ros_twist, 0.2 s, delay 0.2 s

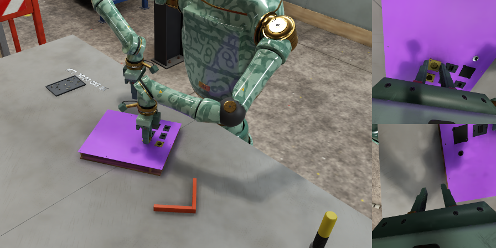R 354 -176 106, -1 1 -100, 86 52 0, 35. L 458 8 52, 2 0 -100, -83 -55 -2, 28. Base. Camera 1137 834 972, -57 -53 -63, -71 71 4

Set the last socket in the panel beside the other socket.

right_twist: {linear: {x: 0.000, y: 0.000, z: 0.000}, angular: {x: 0.00, y: 0.00, z: 0.00}}
right_gripper: {position: 0.035}
left_twist: {linear: {x: 0.001, y: 0.000, z: -0.011}, angular: {x: 0.00, y: 0.00, z: 0.00}}
left_gripper: {position: 0.000}
cmd_vel: {linear: {x: 0.000, y: 0.000}, angular: {z: 0.00}}
